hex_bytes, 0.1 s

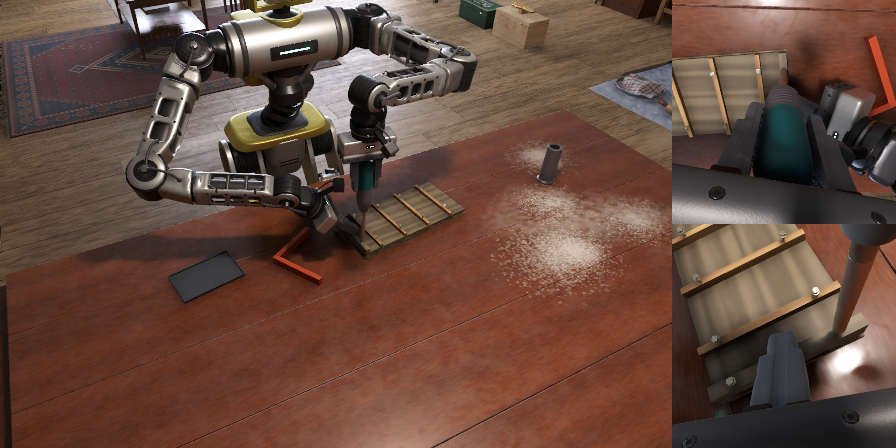R 34 835 962, 69 69 21, 30 0 -95, 0. L 58 673 921, 0 100 0, -97 0 -26, 34. Base. Camera 880, 0 65 76, 100 1 0

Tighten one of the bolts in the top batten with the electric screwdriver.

800800800800800800FFF80080081E800800800FEF800800800
